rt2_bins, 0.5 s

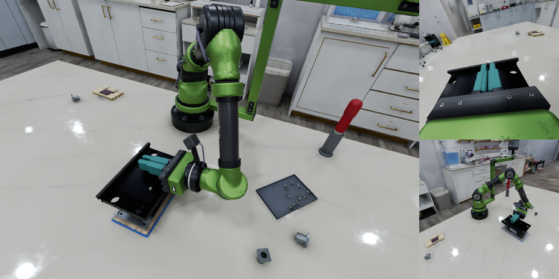R 344 40 108, 1 -99 -15, -100 -1 -2, 6. Camera 607 294 500, -70 -25 -67, -38 92 6

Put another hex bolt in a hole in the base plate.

0 128 128 127 128 128 128 255
